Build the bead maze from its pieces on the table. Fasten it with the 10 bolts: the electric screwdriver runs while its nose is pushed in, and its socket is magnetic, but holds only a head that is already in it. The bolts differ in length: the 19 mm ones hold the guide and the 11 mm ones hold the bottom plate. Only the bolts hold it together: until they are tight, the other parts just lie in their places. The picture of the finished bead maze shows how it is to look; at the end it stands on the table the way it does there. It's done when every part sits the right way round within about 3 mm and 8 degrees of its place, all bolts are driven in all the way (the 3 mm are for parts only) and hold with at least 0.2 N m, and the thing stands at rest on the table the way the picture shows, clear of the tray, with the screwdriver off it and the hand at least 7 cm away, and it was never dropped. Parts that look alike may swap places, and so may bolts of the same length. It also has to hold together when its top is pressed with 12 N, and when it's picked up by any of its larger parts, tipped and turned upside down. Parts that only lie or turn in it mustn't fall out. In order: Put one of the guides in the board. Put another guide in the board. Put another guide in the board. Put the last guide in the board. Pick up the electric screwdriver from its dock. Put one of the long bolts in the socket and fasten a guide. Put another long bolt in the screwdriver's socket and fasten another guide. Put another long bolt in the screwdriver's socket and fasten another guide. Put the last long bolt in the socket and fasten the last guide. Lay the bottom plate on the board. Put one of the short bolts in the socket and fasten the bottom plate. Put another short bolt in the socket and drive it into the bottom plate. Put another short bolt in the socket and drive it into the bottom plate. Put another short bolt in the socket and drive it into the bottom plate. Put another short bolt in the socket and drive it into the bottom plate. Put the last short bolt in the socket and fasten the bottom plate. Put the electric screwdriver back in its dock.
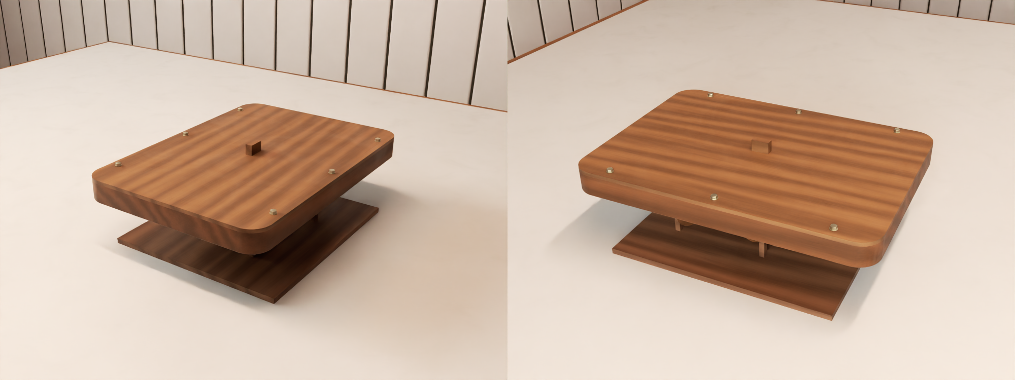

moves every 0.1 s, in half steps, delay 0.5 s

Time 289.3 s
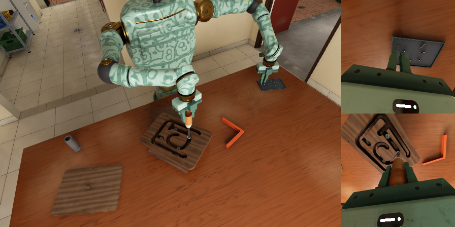C549 R504661376500600499583501556034e433604392 L624709480501600500600499493010e606614538

R500508500
hold
hold
hold
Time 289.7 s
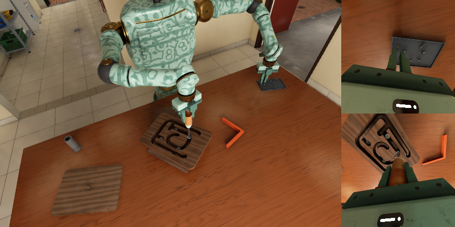C549 R504661376500600499583501556034e433604392 L624709480501600500600499493010e606614538

hold
R500508500
hold
hold
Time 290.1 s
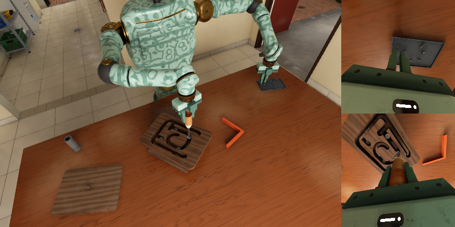C549 R504661376500600499583501556034e433604392 L624709480501600500600499493010e606614538

hold
hold
hold
R500508500 L500500500500500500517
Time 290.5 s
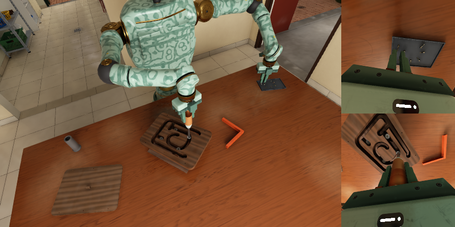C549 R504661376500600499583501556034e433604392 L624709480501600500600499493010e606614538

L500498500500506500500
L498494502500516500500
L498490502500530500500
L498486502500544500500
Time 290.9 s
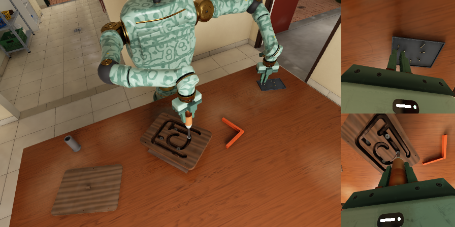C549 R504662376500600499583501556034e433604392 L624709480501600500600499493010e606614538

L500480502500558500500
L500474502500572500500
R500508500 L500474502500582500500
L500478502500588500500
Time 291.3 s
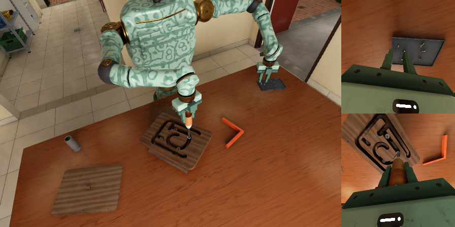C549 R504662376500600499583501556034e433605392 L624708480501600500598499482027e606613539

L500486502500592500500
L500494502500590500500
L500500502500582500500
L500502502500568500500
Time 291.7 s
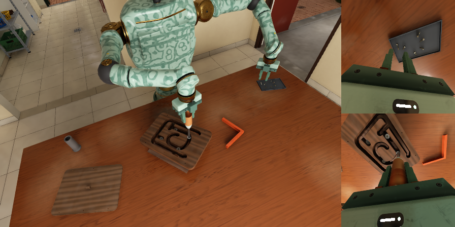C549 R504662376500600499583501556034e433605392 L624703481501600500578499438027e606609539

L500504502500554500500
L500510502500540500500
L500518502500524500500
L500526500
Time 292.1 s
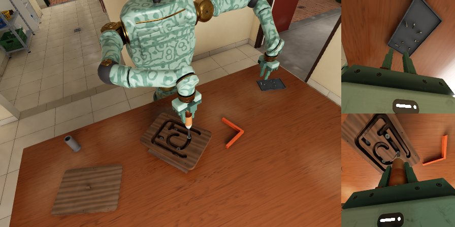C549 R504662376500600499582501557034e433605392 L624701481500600499526499403027e606607540

L502530500
L500530498
L500526500
L500524500
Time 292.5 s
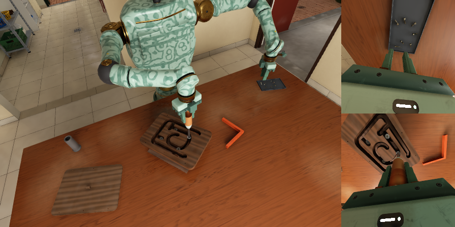C549 R504662376500600499583501557034e433605392 L624703482500600499495499400027e606608540

L500520500
L498516500
L500512500
L500510498
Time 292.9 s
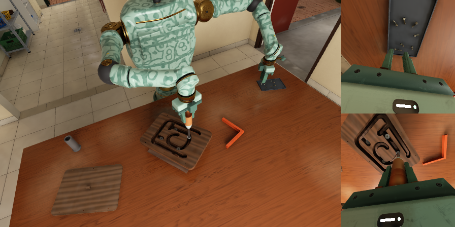C549 R504662376500600499583501557034e433605392 L624709481500600499495499400027e606612539

L500506498
L500502498500500500497
hold
L500500500500500500497
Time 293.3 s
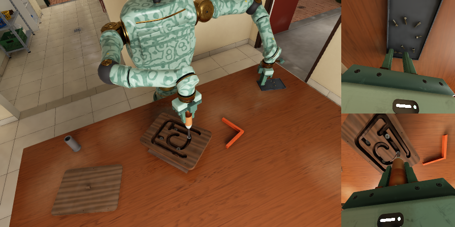C549 R504662376500600499583501556034e433605392 L624713482500600499495499400027e606616538

L500500500500500500497
L500500500500500500497
hold
L500498500500500500497
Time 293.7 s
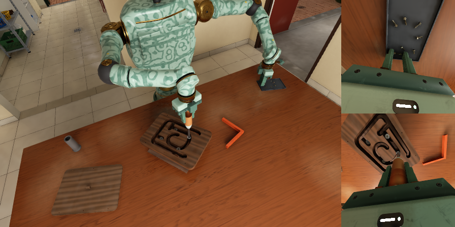C549 R504662376500600499583501556034e433605392 L624714481500600499495499400024e606617538

hold
hold
hold
hold
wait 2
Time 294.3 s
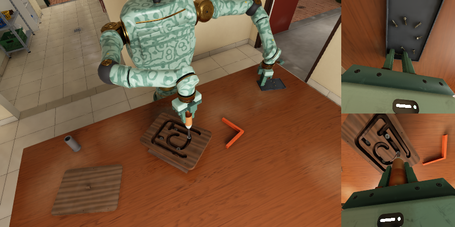C549 R504662376500600499583501556034e433605392 L624714481500600499495499400022e606617538

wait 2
L500496500
L500488500
L506482501
L520486500
R500508500 L532492499
L536498497
L534500497
L528504499
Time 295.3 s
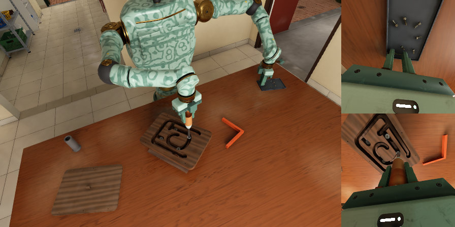C549 R504662376500600499583501556034e433605392 L624713481500600499495499400022e606616538

L522506498
L510508499
L502510500
L500510502
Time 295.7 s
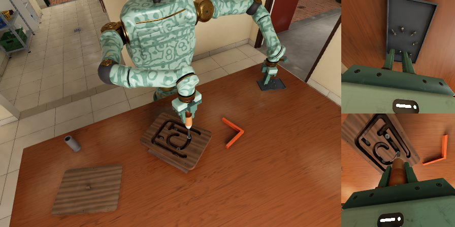C549 R504662376500600499583501556034e433605392 L629711481500600499495499400022e606617538

L500508502
L500504500
L500502500500500500505
hold
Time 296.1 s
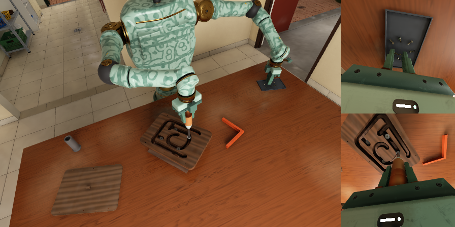C549 R504662376500600499583501556034e433605392 L634712481500600499495499400022e606620536

hold
hold
L500496500
L500490500
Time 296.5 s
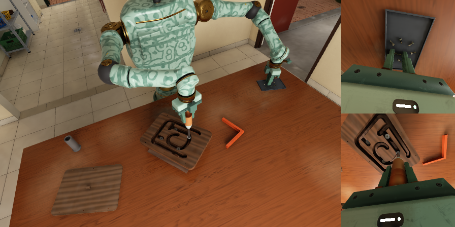C549 R504662376500600499583501556034e433605392 L634714481500600499495499400022e605621536

L500486500
L500484500
L502484498500496500497
L502486498500486500500
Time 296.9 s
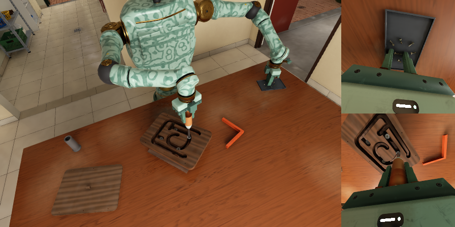C549 R504662376500600499583501556034e433605392 L634714481500600499495499400027e605621536

L502486498500474500497
L500482498500460500500
L500478496500444500497
L500472496502428500500
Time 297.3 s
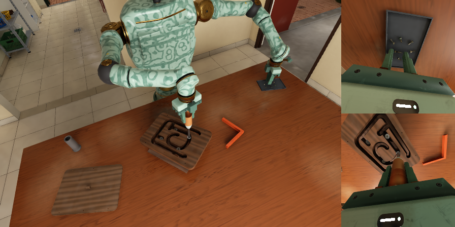C549 R504662376500600499583501556034e433605392 L634711481500600499495499400025e606619537

L501470494502418500497
L501474494500412500500
L500480496500408500497
L500488496500406500500
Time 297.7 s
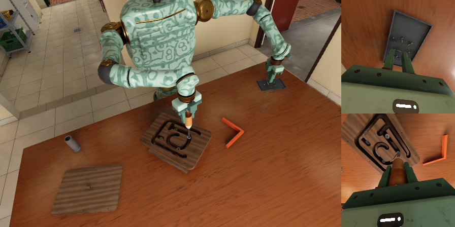C549 R504662376500600499583501556034e433605392 L634707481500600499524499403018e606616537

L500496496500414500500
L498500498500424502500
L498506498500440502500
L498518498500460500500
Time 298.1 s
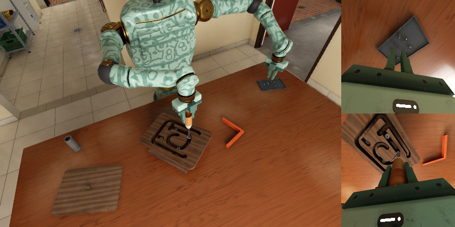C549 R504662376500600499583501556034e433605392 L634702480501600500576499436012e606613538

L498530498500478500503
L500536500500490500500
L500530500500498500497
L500516500
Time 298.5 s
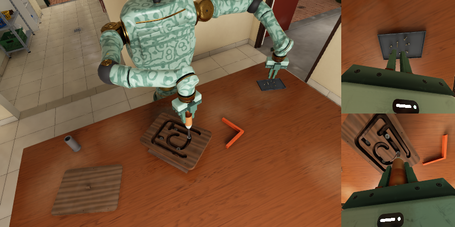C549 R504662376500600499583501556034e433605392 L634702479500600500599500485012e606614538

hold
hold
hold
hold
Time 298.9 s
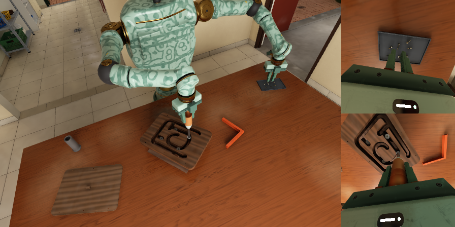C549 R504662376500600499583501556034e433605392 L634708479500600500600500495012e606618536

L500500500500500500503
hold
L500500500500500500497
hold
L500498500500500500497
hold
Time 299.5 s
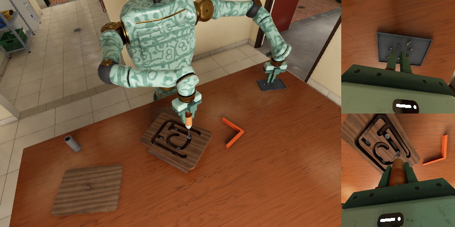C549 R504662376500600499583501556034e433605392 L634709479500600500600500495013e606619536

hold
hold
hold
hold
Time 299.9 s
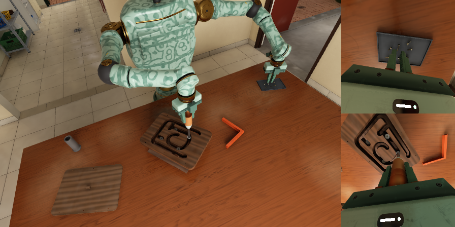C549 R504662376500600499583501556034e433605392 L634709479500600500600500495011e606619536

L500500498500500500503
hold
L500500500500500500497
hold
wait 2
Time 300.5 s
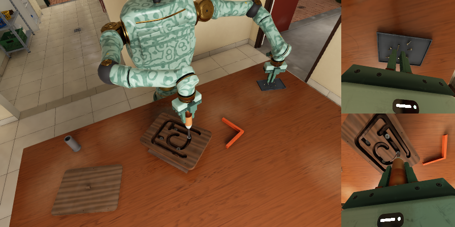C549 R504662376500600499583501556034e433605392 L634709479500600500600500495013e606619536

L500506502
L497514506500502498500
L497516506500502500503
L498514504500502500500
L500512502500502500497
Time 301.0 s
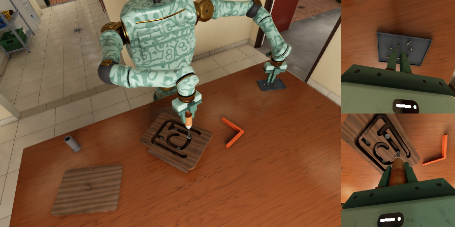C549 R504662376500600499583501556034e433605392 L634709479500600500600500495011e606619536

L500510502
L500508500
L500508498
L500506498
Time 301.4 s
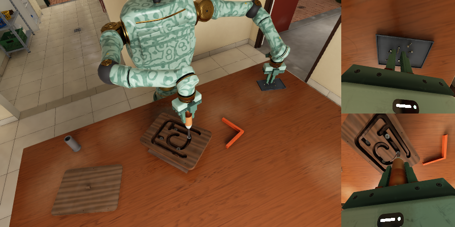C549 R504662376500600499583501556034e433605392 L634712480500600500600500493014e606620536

hold
L500500500500500500503
hold
L500500500500500500497
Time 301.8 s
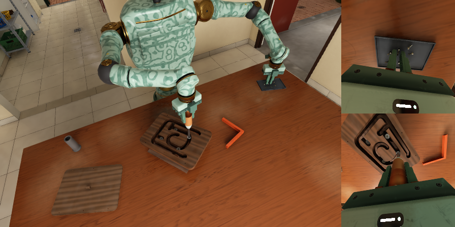C549 R504662376500600499583501556034e433605392 L634714480500600500600500493011e605621536

L500500500500500500497
hold
hold
hold
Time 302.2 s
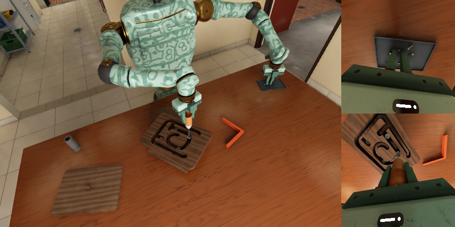C549 R504662376500600499583501556034e433605392 L634714480500600500600500493014e605622536

hold
L500498500500500500503
hold
L498500500500500500497
hold
L500500500
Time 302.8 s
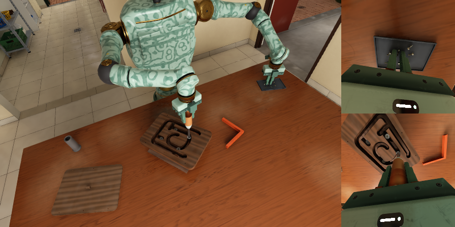C549 R504662376500600499583501556034e433605392 L634714480500600500600500493011e605622536

L500500500500500500497
hold
L500500500500500500497
hold
